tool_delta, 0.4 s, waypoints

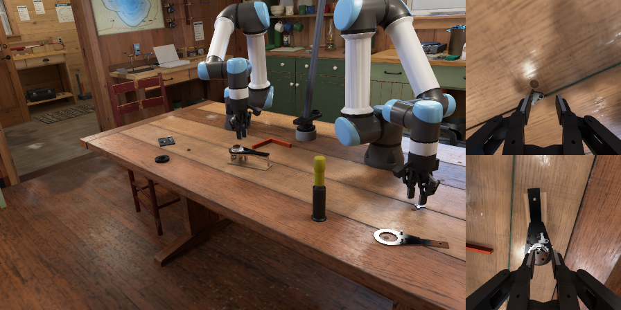R -2 492 1423, 0 100 0, -58 0 -81, 27. L 536 602 1016, 0 100 0, -31 0 95, 40. Camera 641, -3 38 92, 100 8 0

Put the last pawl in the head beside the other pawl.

R500500500 L499487511500500527500
